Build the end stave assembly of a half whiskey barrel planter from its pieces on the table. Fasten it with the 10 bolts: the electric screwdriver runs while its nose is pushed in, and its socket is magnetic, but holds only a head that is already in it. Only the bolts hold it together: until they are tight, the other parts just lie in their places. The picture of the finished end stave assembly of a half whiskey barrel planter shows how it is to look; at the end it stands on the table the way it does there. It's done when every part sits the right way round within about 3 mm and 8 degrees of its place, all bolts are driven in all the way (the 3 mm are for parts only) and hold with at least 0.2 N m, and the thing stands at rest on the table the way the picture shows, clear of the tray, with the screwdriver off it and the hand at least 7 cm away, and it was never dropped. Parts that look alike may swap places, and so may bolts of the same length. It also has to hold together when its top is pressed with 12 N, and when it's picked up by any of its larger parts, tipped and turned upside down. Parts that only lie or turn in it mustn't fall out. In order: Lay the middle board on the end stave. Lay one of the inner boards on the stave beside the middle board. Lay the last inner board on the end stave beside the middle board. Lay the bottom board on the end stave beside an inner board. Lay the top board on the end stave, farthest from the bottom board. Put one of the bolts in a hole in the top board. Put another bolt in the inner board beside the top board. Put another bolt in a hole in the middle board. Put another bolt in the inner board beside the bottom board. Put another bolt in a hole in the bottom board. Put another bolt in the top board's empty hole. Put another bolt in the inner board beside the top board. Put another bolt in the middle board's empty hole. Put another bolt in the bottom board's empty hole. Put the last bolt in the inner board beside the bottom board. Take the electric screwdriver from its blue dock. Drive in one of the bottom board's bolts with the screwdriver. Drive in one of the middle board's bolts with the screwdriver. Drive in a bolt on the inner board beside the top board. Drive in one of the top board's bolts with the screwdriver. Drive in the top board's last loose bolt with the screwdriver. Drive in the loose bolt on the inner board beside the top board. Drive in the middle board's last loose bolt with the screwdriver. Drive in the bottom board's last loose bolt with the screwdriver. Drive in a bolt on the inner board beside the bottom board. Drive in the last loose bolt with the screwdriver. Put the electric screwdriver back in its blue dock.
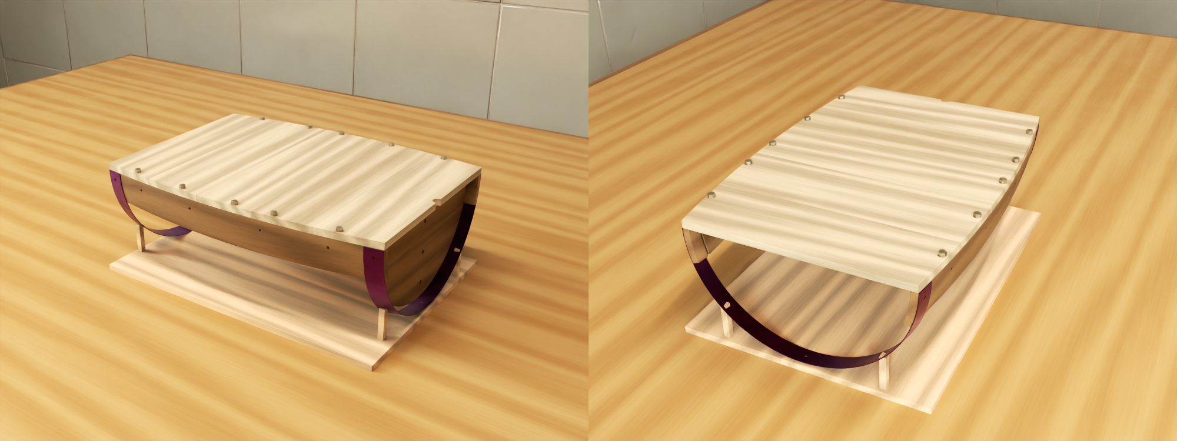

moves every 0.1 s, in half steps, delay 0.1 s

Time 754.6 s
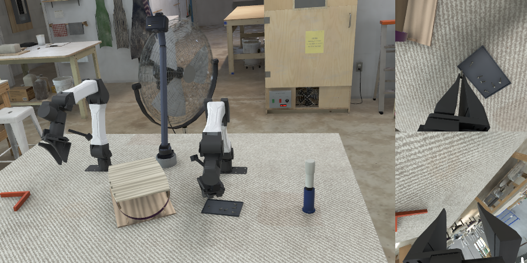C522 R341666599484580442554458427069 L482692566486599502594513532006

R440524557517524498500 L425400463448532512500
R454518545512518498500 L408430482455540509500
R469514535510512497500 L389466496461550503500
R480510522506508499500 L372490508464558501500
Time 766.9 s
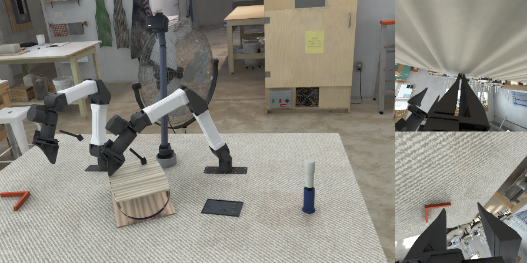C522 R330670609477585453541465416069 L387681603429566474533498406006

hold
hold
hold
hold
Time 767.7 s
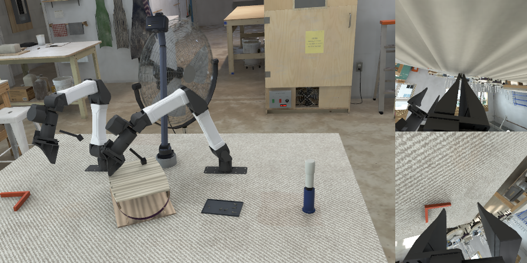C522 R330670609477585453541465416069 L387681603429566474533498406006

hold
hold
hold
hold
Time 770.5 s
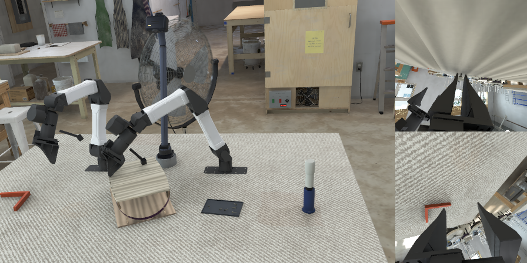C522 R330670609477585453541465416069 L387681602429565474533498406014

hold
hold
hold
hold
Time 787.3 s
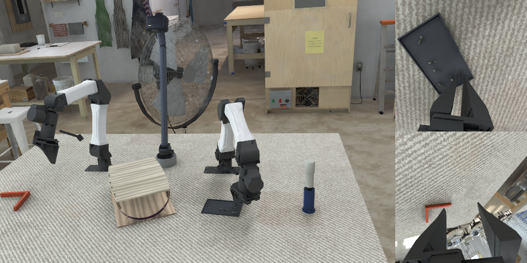C522 R330670609477585453541465416069 L516711576495599514585497553014

L496518500502516499500
L496516502
L499514503
L499510503500500500500
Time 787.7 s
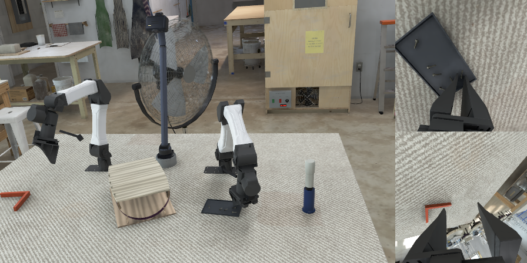C522 R330670609477585453541465416069 L516713576496599514588497548014

L500504500
L498502501500500500497
hold
L500502500500500500497
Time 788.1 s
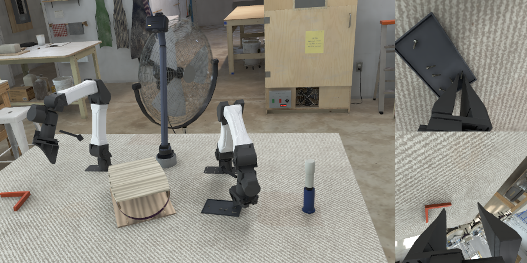C522 R330670609477585453541465416069 L516713576496599514588497548011

hold
L497502499500500500497
hold
hold
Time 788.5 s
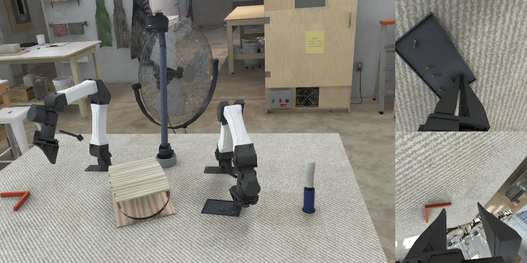C522 R330670609477585453541465416069 L516713576496599514588496548006

L500502500500500500506
hold
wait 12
L498492501
L496476502498502501500
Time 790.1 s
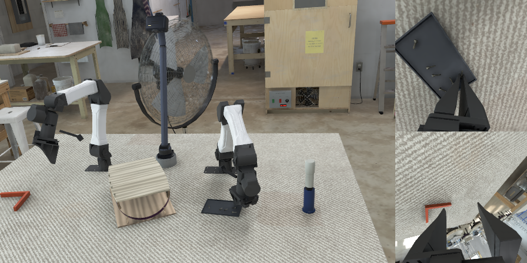C522 R330670609477585453541465416069 L516713577496599515588496548006

L496472502500524500500
L496476500502556499500
L493484499502586499500
L492490498501604497500
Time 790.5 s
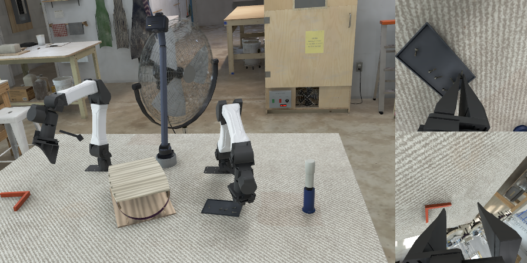C522 R330670609477585453541465416069 L515709577500599516597496523006

L493496499503614496500
L493496499504616498500
L494498501504610498500
L493500499504596498500
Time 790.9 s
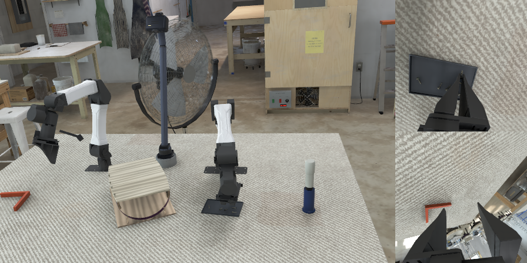C522 R330670609477585453541465416069 L513709577512598514590495457006

L496510500504572498500
L498520501
L502522504502518499500
L501516502
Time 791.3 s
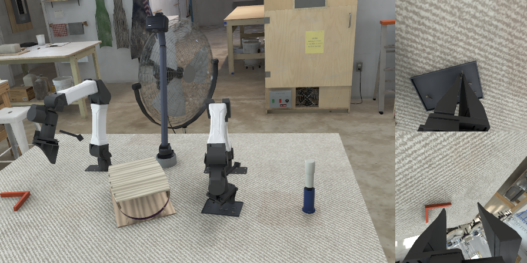C522 R330670609477585453541465416069 L513712577516598511573496432006

L499506498
L501500497500500500514
L499498498500500500508
hold
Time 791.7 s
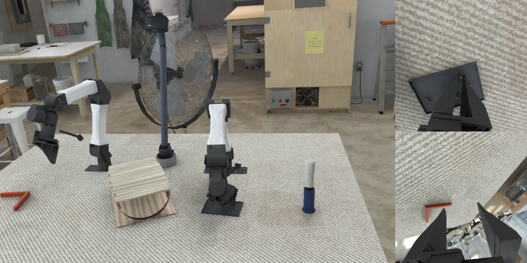C522 R330670609477585453541465416069 L513712577516598511572496431014

L501492497
L500480496499500498500
L496478497507500492500
L499484503521498480500
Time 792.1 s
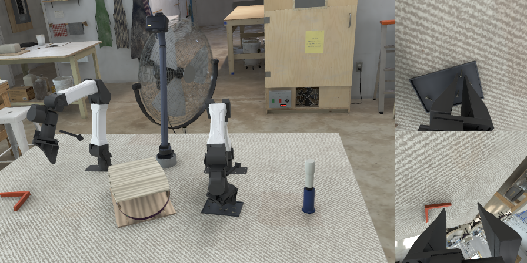C522 R330670609477585453541465416069 L513710577517598512572496431014

L499492503527500474500
L501498502527500474500
L501500502517500482500
L502500499510500490500
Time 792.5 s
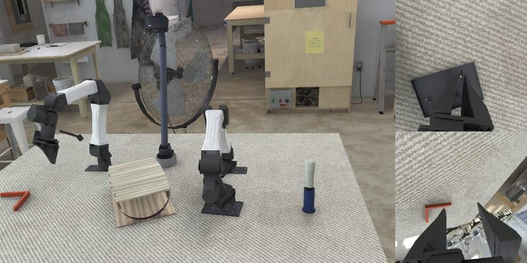C522 R330670609477585453541465416069 L513709578530592526572495431014

hold
hold
L497500499
hold
hold
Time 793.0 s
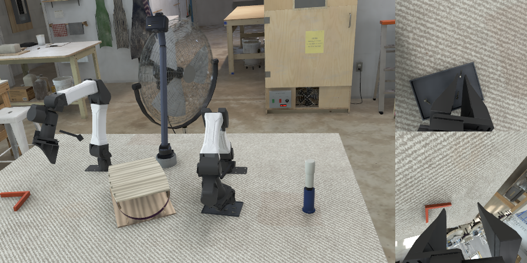C522 R330670609477585453541465416069 L513709577532591527572496431014

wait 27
L500504500499502498500
L501508502499506498500
L502514504500508500500
L503516505
L501516502500504500500
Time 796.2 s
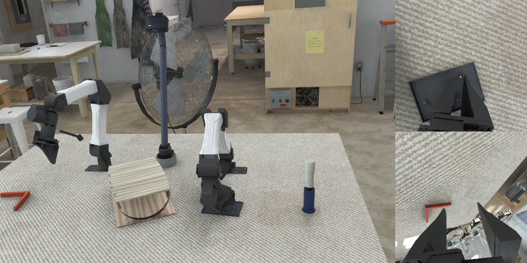C522 R330670609477585453541465416069 L513711578532591527570496429014

L497512499
L499508498
L499506498498500501500
L499504498498500501497
hold
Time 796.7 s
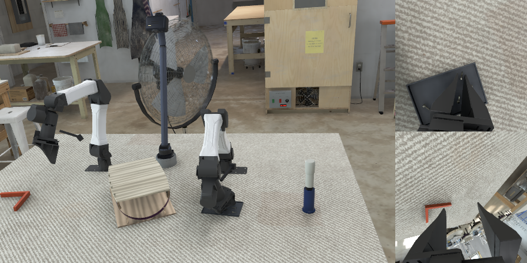C522 R330670609477585453541465416069 L513712578532591526570496429014

L496506497498500501497
hold
L498504496498500501497
hold
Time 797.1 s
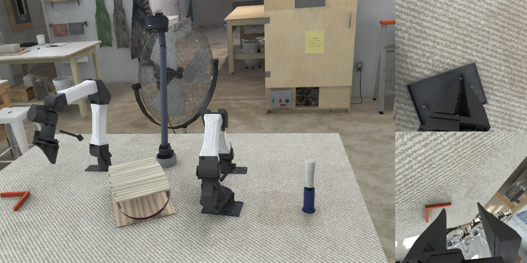C522 R330670609477585453541465416069 L513712578532591526570496429006

L496506497
L496506497498500501506
hold
hold
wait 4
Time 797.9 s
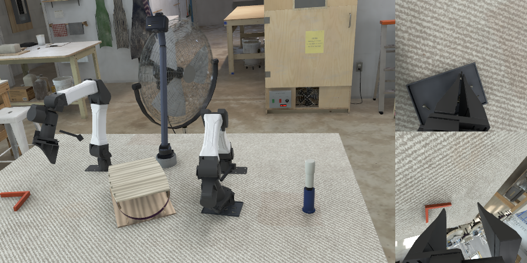C522 R330670609477585453541465416069 L513712578533591526570496429006

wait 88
L498504496
L498490496
L494472497
L478452485490502503500
L457438471481504506500
L430428458471508509500
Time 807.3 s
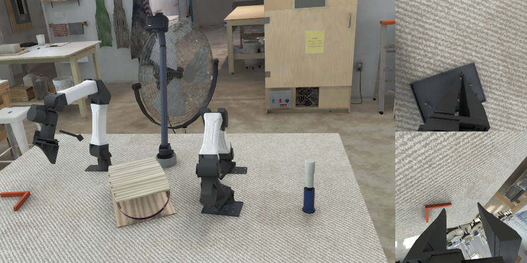C522 R330670609477585453541465416069 L511708577532592524569495428006

L412422455465510510500
L404416461462512514500
L401412469463512516500
L400406479462512518500
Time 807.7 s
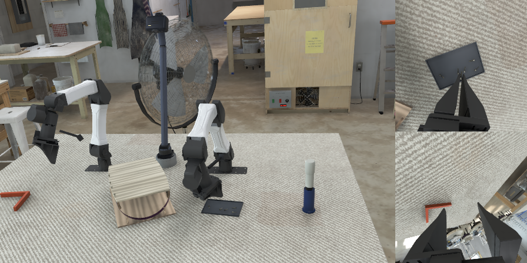C522 R330670609477585453541465416069 L497695570527596503566484426006

L398402485463512520500
L393406492465512524500
L391416496466512525500
L384446504471514527500
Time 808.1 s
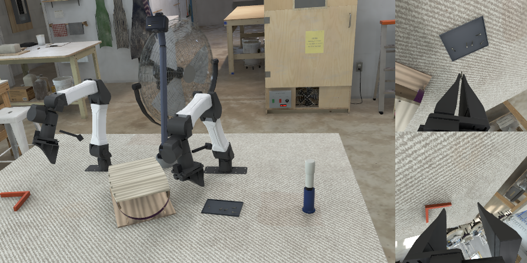C522 R330670609477585453541465416069 L479680567514597481563476426006

L377478512478516526500
L370498516480518527500
L366506520483518527500
L365504528484518529500
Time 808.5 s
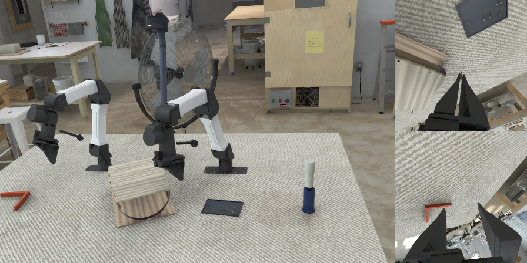C522 R330670609477585453541465416069 L458676568497594467559475423006

L364500535487518530500
L365500546488518532500
L368498554489518531500
L372496562491518530500
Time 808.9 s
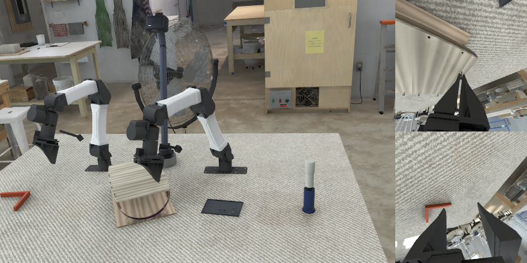C522 R330670609477585453541465416069 L435677574477590462555479419006

L376492569494520531500
L382488575495520532500
L384488579497520531500
L387488586498520530500
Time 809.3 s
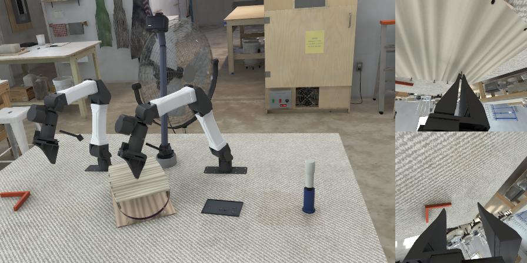C522 R330670609477585453541465416069 L414677586458582462549485414006

L391484593500520530500
L400482597502520529500
L408480600505520529500
L422482595505520527500
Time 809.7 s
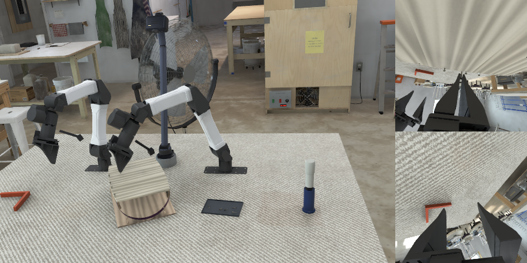C522 R330670609477585453541465416069 L396674601440573468540493409006

L435484585503518523500
L452488571503514519500
L466494555502510512500
L479502536502506508500
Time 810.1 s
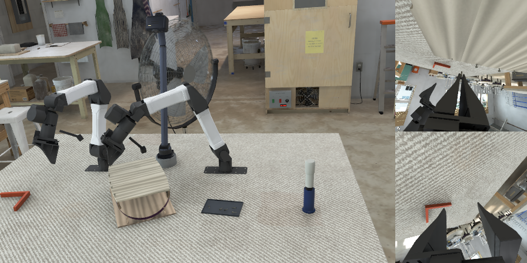C522 R330670609477585453541465416069 L385673615429566476531500405006

L489508522
L495516512
L498522505
L499516503
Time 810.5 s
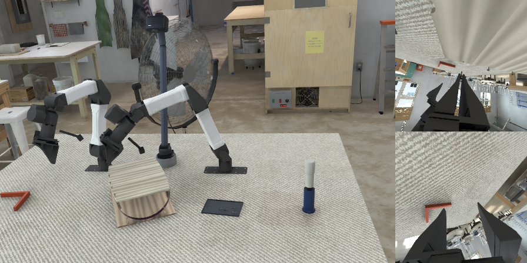C522 R330670609477585453541465416069 L383675618427565478530501405006

hold
hold
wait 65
L499500503
L503504501498500501500
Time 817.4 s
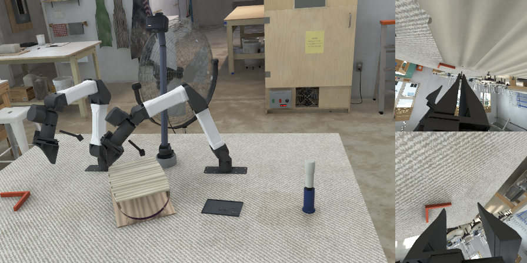C522 R330670609477585453541465416069 L383677618427565478530501405006

L505510502496500500500
L504512500
L503512501
L504510503499502498500
